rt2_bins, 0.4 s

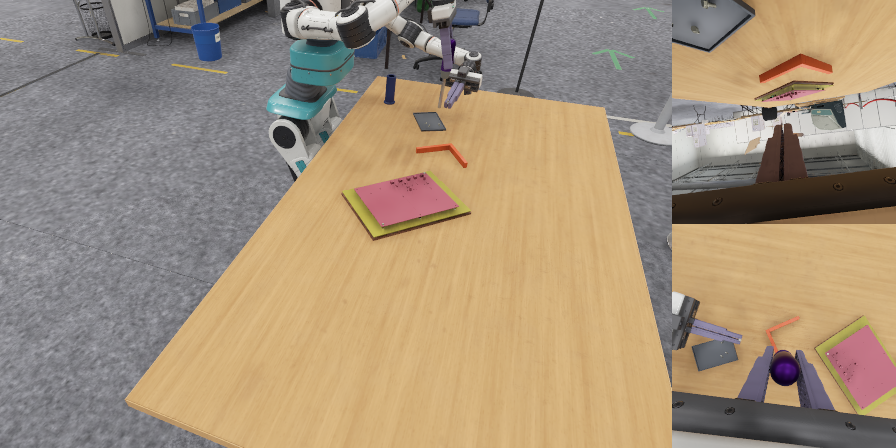R 523 -194 319, 25 0 -97, 0 -100 0, 32. L 533 -68 136, -16 -95 -26, 99 -17 0, 2. Base. Camera 647 -1538 783, -26 72 -64, 94 34 0

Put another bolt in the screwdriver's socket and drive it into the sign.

0 136 195 136 128 128 128 255 128 128 128 128 128 128 249 128 128 128
